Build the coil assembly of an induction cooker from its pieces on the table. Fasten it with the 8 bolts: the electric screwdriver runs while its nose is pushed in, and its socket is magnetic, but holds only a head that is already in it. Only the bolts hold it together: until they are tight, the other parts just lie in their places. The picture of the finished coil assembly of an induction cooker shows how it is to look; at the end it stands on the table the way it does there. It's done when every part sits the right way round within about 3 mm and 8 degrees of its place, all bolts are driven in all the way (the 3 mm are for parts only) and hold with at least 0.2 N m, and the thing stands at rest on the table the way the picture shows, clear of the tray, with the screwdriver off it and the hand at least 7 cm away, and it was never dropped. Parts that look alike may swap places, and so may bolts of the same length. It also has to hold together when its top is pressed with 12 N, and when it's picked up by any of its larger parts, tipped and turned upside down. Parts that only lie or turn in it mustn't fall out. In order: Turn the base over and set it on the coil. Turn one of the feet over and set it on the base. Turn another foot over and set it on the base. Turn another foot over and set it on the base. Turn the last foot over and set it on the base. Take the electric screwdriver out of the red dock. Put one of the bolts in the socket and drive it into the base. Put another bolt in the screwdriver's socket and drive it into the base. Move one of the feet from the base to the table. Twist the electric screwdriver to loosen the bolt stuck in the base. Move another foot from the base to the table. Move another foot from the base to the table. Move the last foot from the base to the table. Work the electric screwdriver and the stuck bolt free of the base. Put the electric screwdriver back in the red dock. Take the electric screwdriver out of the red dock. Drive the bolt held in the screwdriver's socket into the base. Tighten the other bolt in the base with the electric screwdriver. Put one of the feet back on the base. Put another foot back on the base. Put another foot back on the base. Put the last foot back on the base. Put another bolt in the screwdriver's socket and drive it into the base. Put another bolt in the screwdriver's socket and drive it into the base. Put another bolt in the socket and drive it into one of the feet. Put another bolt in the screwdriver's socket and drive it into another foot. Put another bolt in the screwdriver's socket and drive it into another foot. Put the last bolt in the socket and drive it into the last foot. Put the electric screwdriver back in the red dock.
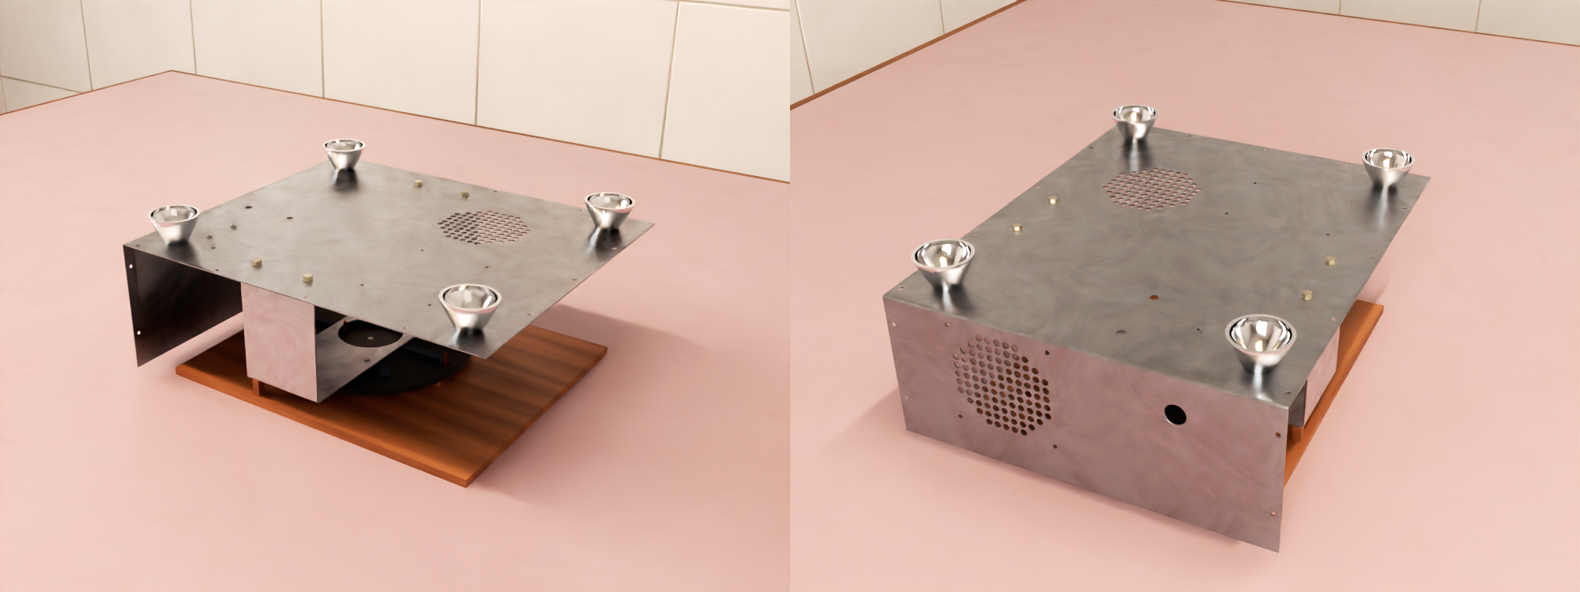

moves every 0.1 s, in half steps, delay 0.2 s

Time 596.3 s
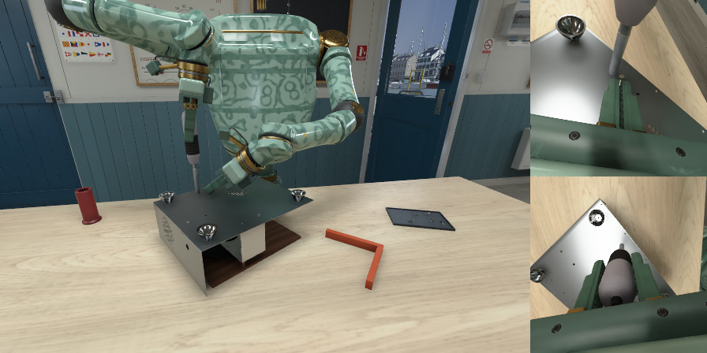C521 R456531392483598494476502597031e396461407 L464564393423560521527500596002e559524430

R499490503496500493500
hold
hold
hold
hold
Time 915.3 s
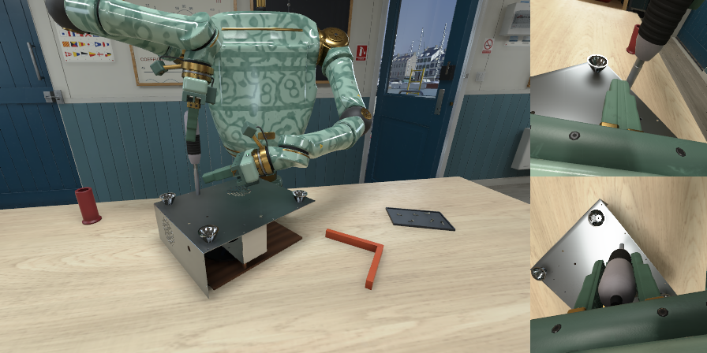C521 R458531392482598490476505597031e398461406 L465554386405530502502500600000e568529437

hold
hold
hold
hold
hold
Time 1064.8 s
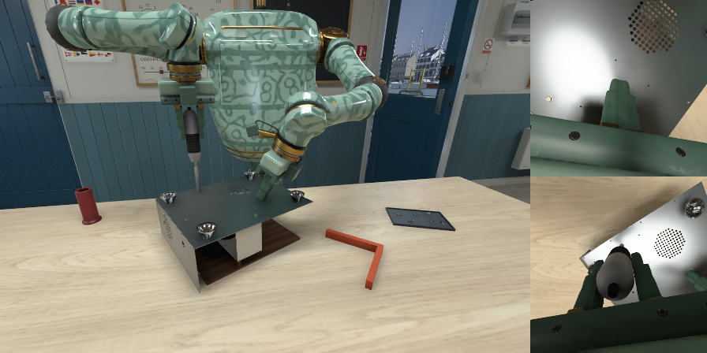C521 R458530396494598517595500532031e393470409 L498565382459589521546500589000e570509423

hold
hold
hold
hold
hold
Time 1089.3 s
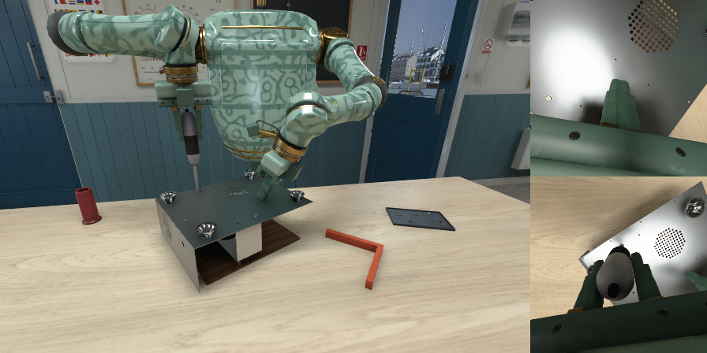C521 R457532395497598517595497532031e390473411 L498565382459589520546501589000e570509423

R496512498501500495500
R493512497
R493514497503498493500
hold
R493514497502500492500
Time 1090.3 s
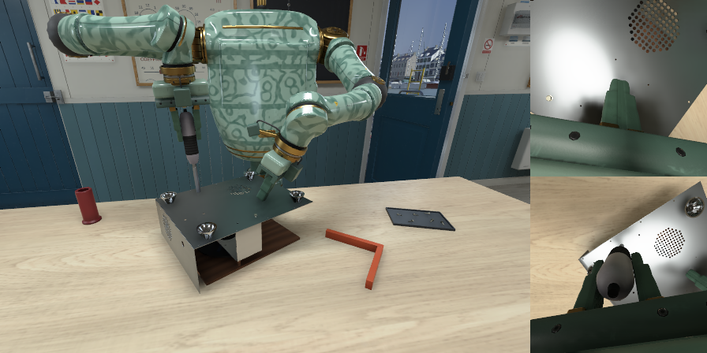C521 R456532395499598518595496531031e389474412 L498565382458589520546501589000e570509423

hold
hold
hold
hold
hold
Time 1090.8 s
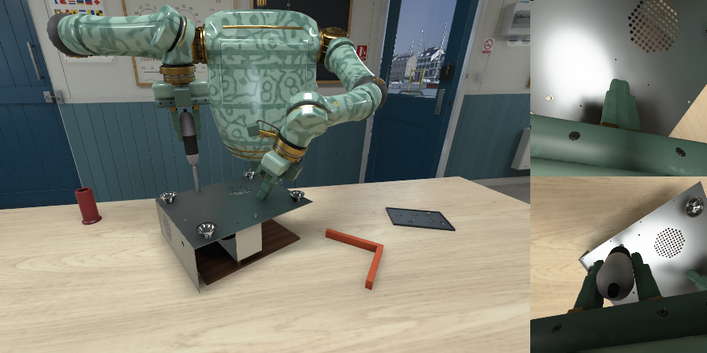C521 R456532395499598518595496531031e389474412 L498565382459589520546501589000e570509423

hold
R493514497
hold
R492514495
hold
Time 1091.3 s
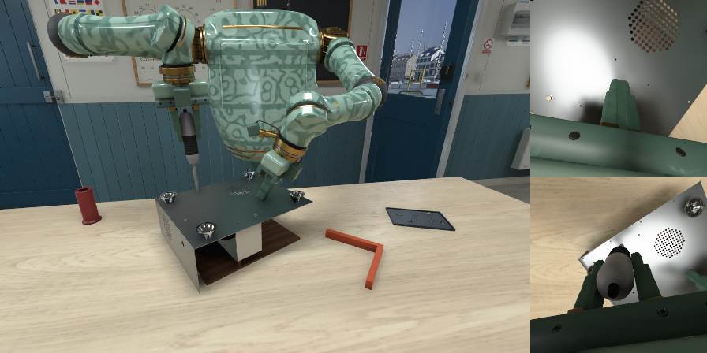C521 R456532395499598518595495531031e389474412 L498565382458589520546501589000e570509423

R492514495
hold
hold
hold
hold
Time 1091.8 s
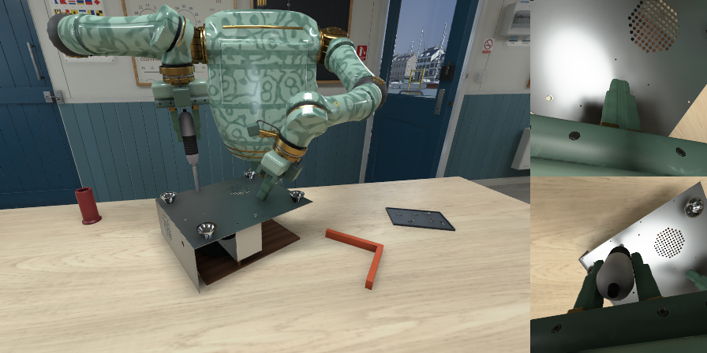C521 R456532395499598518595495531031e389474412 L498565382458589520546501589000e570509424

hold
hold
Re491522508
hold
hold
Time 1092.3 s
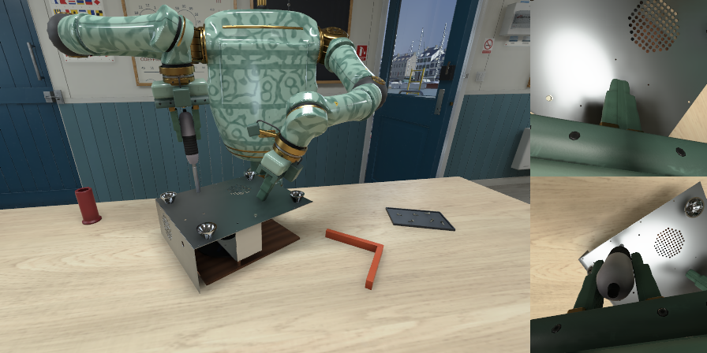C521 R456532395499598518595495532031e389475412 L498565382458589520546501589000e570509423

hold
hold
hold
hold
hold
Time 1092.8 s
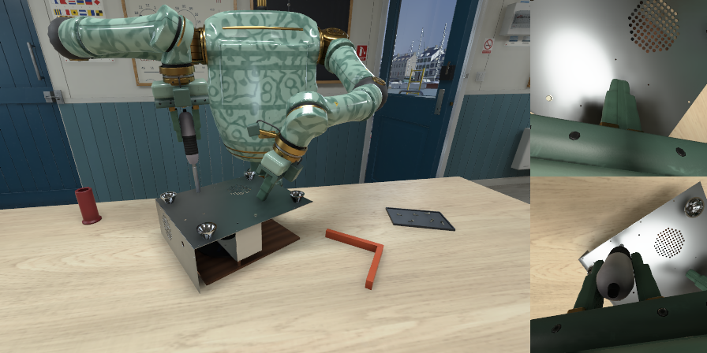C521 R456532395499598518595495531031e389476412 L498565382458589520546501589000e570509423

hold
hold
hold
hold
hold
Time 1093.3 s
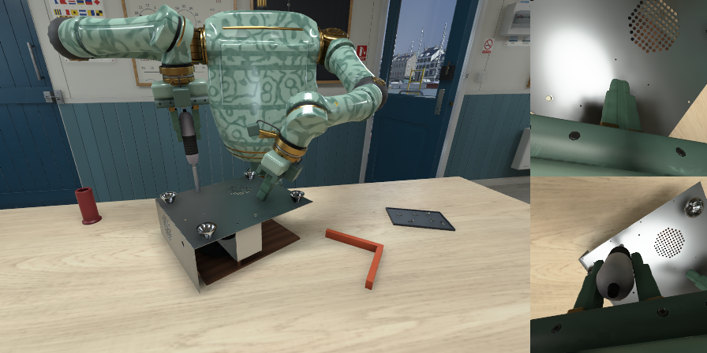C521 R456532395499598518595495531031e389476412 L498565382458589520546501589000e570509423

hold
hold
L501526502
hold
hold
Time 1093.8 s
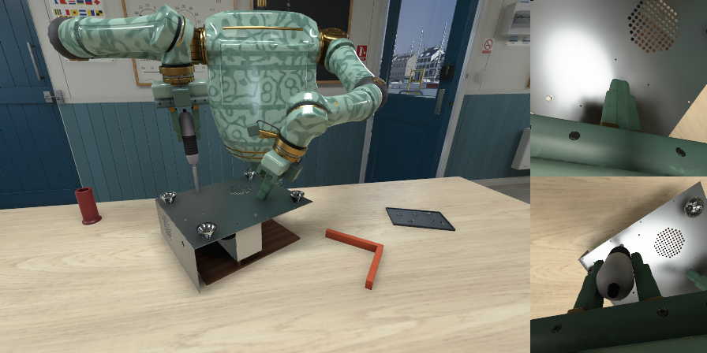C521 R456532395499598518595495531031e389476412 L498565382458589520546501589000e570509423

hold
hold
hold
hold
hold
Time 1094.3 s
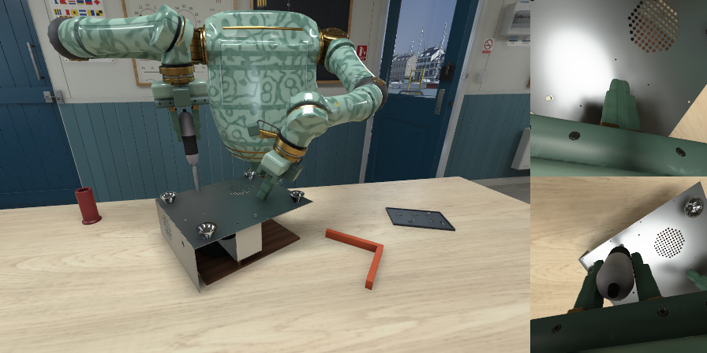C521 R456532395499598518595495531031e389476412 L498565382458589520546501589000e570509423

hold
hold
R491514496
R491516496
hold
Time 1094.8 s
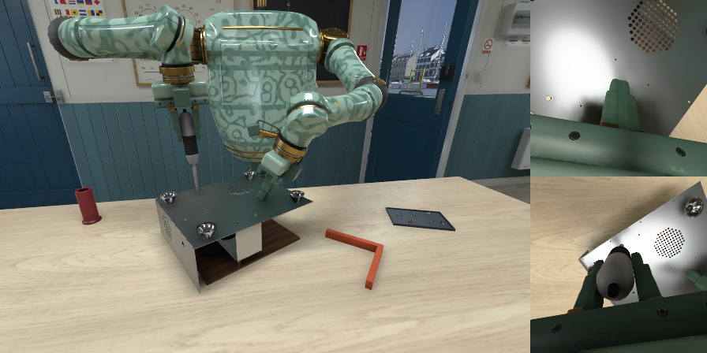C521 R456532395499598518595495532031e389476412 L498565382458589520546502589000e570510423

R490516494
R488516496
R488516496503500493500
hold
L500526500
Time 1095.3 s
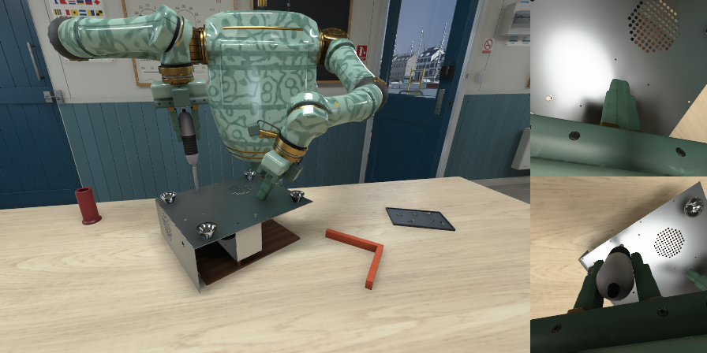C521 R456532395500598518595494531031e388476413 L498565382458588520546502589000e570510423

hold
hold
hold
hold
hold
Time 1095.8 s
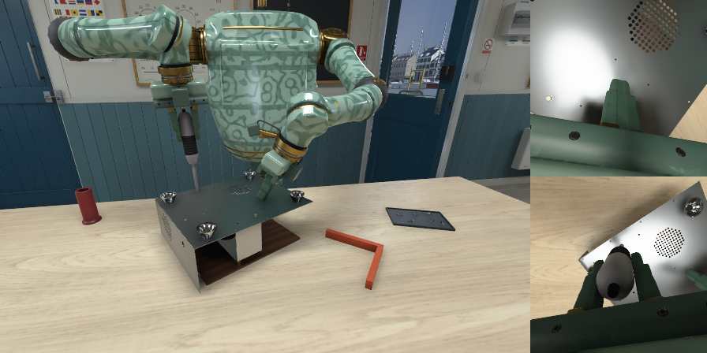C521 R456532395500598518595494531031e388476413 L498565382458588520546501589000e570509423

hold
hold
hold
hold
hold
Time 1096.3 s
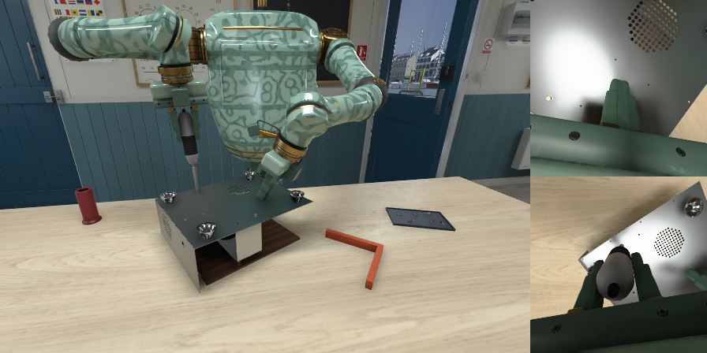C521 R456532395500598518595494531031e388476413 L498565382458589520546501589000e570509423

hold
R488516496
R488516496502498496500
R487516494
hold
